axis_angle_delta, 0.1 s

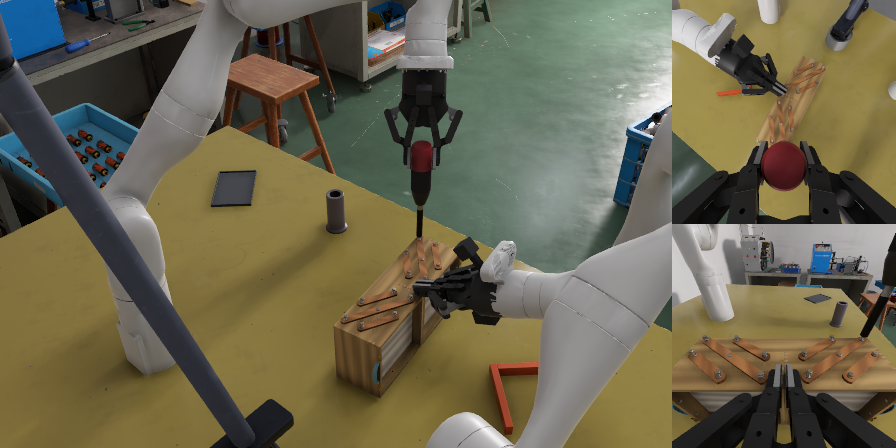R 389 -31 144, -13 92 -37, 99 14 0, 4. L 501 74 312, -39 -29 -87, -59 81 0, 35. Camera -348 -544 945, 57 56 -60, 68 -73 -4

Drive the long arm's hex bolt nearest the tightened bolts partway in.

right position: -0.1 -0.1 -0.5; rotation: -1.00 0.03 0.01 0.7; gripper: 0.7
left position: -0.1 0.0 -0.2; rotation: -0.57 0.82 -0.02 0.6; gripper: 2.1
